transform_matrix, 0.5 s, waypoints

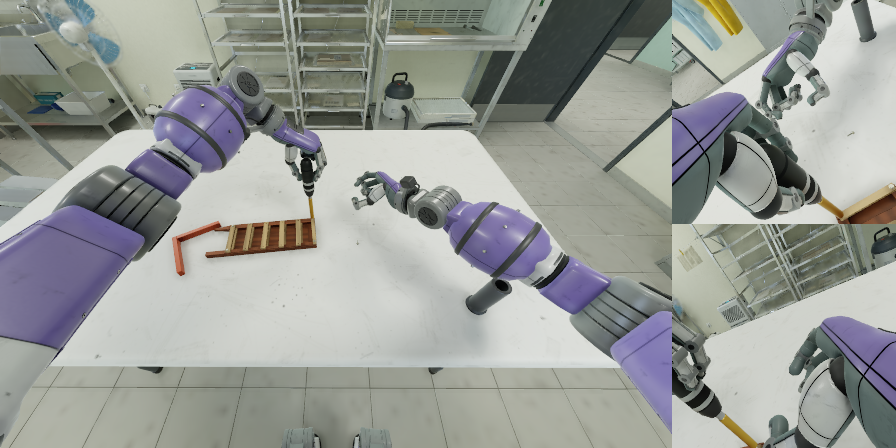R 607 -43 906, 13 87 -48, 99 -15 0, 29, tips 16 17 107, 16 77 108, 6 44 74, -10 40 66. L 624 70 951, 0 -3 -100, -11 99 -3, 22, tips 15 -25 125, 24 -62 125, 5 -61 126, -10 -43 56. Base. Head 0 50. Camera 164 0 1308, 64 0 -77, 0 -100 0
right matrix: 0.071 0.988 0.135 0.607 0.477 -0.152 0.866 -0.043 0.876 0.003 -0.482 0.906; gripper: 0.029; thumb: 0.016 0.017 0.107; index: 0.016 0.077 0.108; middle: 0.006 0.044 0.074; ring: -0.010 0.040 0.066
left matrix: -0.994 -0.114 -0.005 0.624 -0.113 0.993 -0.034 0.070 0.009 -0.033 -0.999 0.951; gripper: 0.022; thumb: 0.015 -0.025 0.125; index: 0.024 -0.062 0.125; middle: 0.005 -0.061 0.126; ring: -0.010 -0.043 0.056
base: 0.000 0.000 0.000
head: 0.000 0.873

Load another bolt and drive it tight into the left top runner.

right ring: -0.010 0.040 0.065
left matrix: -0.994 -0.113 -0.004 0.624 -0.113 0.993 -0.034 0.068 0.008 -0.033 -0.999 0.950; gripper: 0.007; thumb: 0.017 -0.048 0.118; index: 0.022 -0.053 0.122; middle: 0.006 -0.049 0.120
